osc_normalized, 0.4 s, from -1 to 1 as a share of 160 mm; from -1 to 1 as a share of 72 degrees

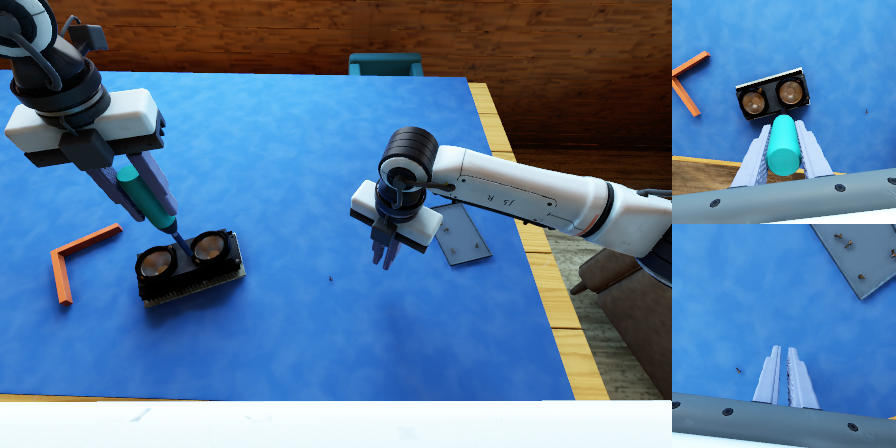R 427 -89 64, 0 0 -100, -55 -84 0, 10. L 421 259 234, 0 0 -100, 23 -97 0, 33. Base. Head 0 56. Camera 141 0 605, 56 0 -83, 0 -100 0

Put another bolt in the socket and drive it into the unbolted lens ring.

[-0.242, 0.438, 0.089, 0.000, 0.000, 0.316, 0.79, 0.000, 0.000, 0.000, 0.000, 0.000, 0.000, 0.99, 0.000, 0.000, 0.000, 0.000, 0.000]
